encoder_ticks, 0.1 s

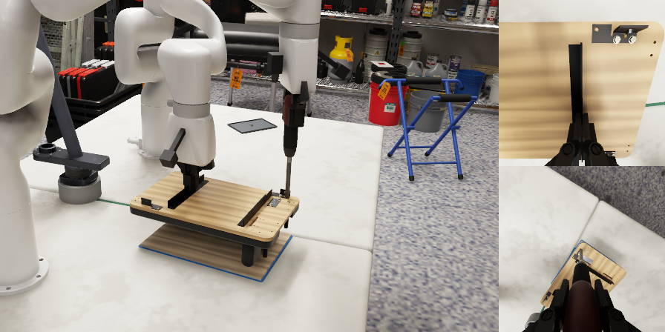R joints 11 16 29 89 -9 77 13, 513 -16 291, 2 -1 -100, 46 -89 2, 34. L joints 35 7 23 127 -4 46 -37, 312 -59 125, 0 0 -100, -99 12 0, 1. Camera 670 -1010 610, -22 89 -40, 96 26 5
2171,2224,2375,3064,1946,2919,2196,34,2445,2129,2304,3495,2006,2570,1624,1

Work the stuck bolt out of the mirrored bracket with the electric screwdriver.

2183,2232,2377,3054,1929,2934,2209,0,2445,2135,2306,3497,2004,2564,1617,0
